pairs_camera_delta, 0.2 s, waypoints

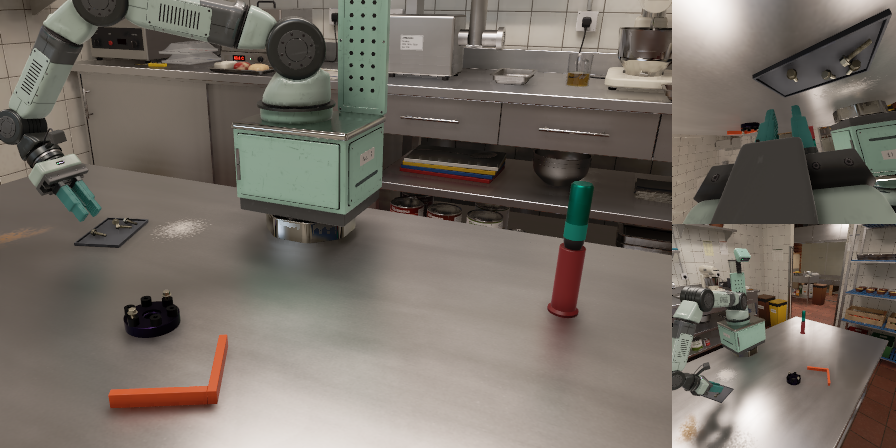R -506 -27 1206, 63 78 -4, 45 -32 83, 22. Camera 480, 0 -93 -36

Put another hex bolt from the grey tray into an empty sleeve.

position x=-4 y=+8 z=+24 rotation rx=-2.5 ry=-4.4 rz=-8.1
